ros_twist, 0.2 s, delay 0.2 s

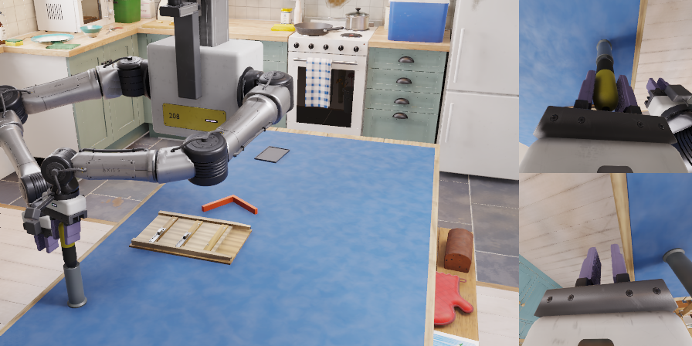R 479 -250 80, 0 0 -100, 0 100 0, 20. L 572 -91 197, 8 -2 -100, -19 -98 1, 32. Base. Camera 1472 769 877, -85 -34 -41, -38 93 0

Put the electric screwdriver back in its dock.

right_twist: {linear: {x: 0.000, y: 0.000, z: 0.000}, angular: {x: 0.00, y: 0.00, z: 0.00}}
right_gripper: {position: 0.020}
left_twist: {linear: {x: 0.002, y: -0.001, z: -0.005}, angular: {x: 0.00, y: 0.03, z: 0.00}}
left_gripper: {position: 0.054}
cmd_vel: {linear: {x: 0.000, y: 0.000}, angular: {z: 0.00}}
